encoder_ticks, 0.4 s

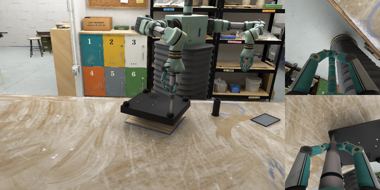R joints 111 65 -121 68 -110 97 -11, 494 -575 246, 3 -5 -100, -95 32 -5, 23, tips 0 -19 145, 18 10 146, -16 11 146. L joints 90 50 -97 125 -126 102 -17, 399 223 189, 0 0 -100, 50 -87 0, 0, tips 0 3 145, 4 -1 145, -5 -5 147. Torso joints 394. Base. Camera 1243 -1327 641, -74 56 -38, 60 80 1
3313,2789,674,2824,800,3154,1923,23,0,-19,145,18,10,146,-16,11,146,3074,2618,946,3466,619,3208,1856,0,0,3,145,4,-1,145,-5,-5,147,394,0,0,2048

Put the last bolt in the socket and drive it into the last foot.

3272,2789,679,2810,822,3119,1926,20,0,11,126,-19,-10,116,19,-11,115,3074,2611,947,3459,621,3209,1855,50,0,-26,122,-31,18,109,34,20,106,393,0,0,2048
